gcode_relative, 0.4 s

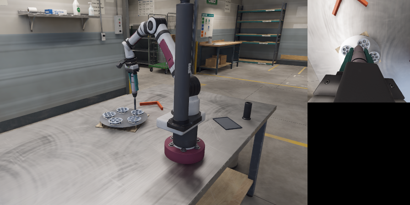R 442 -154 179, -2 -12 -99, -98 19 0, 32. Camera -425 704 510, 61 -72 -33, -77 -64 -1

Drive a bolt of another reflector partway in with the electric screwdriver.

G91 G1 X0.3 Y2.7 Z0.0 A-0.5 B0.2 C0.0 S0.0
